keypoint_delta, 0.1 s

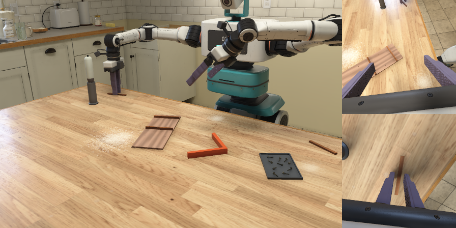R -297 497 1672, 0 100 0, 35 0 94, 24. L 103 326 1243, -54 71 44, 64 1 77, 126. Base. Camera 1275, -1 35 94, 100 3 0

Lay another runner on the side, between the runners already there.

R500504501500500500500500500 L500500500 B500500500
